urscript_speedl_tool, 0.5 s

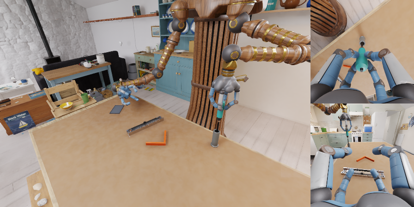R -223 530 1076, 64 0 -77, -54 71 -45, 90, tips 0 -55 179, 55 0 179, 0 55 179, -55 0 179. L 336 448 721, -1 100 1, 82 1 -57, 29, tips 0 22 178, 24 -2 177, -2 -27 178, -24 1 178. Base. Camera 737, -4 49 87, 100 7 0

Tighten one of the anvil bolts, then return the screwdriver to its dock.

speedl(in_tool([0.000, 0.000, 0.000, 0.00, 0.00, 0.00]), a=5) # right
rq_move(138) # right
set_thumb([0.000, 0.000, 0.000]) # right
set_index([0.000, 0.000, 0.000]) # right
set_middle([0.000, 0.000, 0.000]) # right
set_ring([0.000, 0.000, 0.000]) # right
speedl(in_tool([-0.002, -0.002, 0.129, 0.01, -0.01, 0.00]), a=5) # left
rq_move(237) # left
set_thumb([0.000, 0.000, 0.000]) # left
set_index([0.000, 0.000, 0.000]) # left
set_middle([0.000, 0.002, 0.000]) # left
set_ring([0.000, 0.000, 0.000]) # left
set_base([0.000, 0.000, 0.000])
